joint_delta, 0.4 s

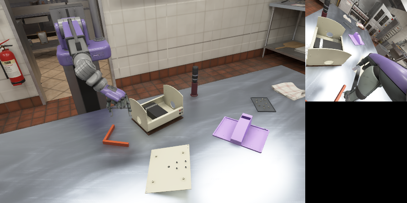R joints -2 86 173 34 -70 -69, 740 133 183, 1 -1 -100, 45 89 0, 46, tips 15 1 122, 15 92 122, 7 33 70, -8 28 64, -17 31 56. Torso joints 692. Base. Camera 1535 34 711, -80 26 -53, 34 94 -6

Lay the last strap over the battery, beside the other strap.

R433519518522427429485t501513500i501490502m500500501r500500499l500500501
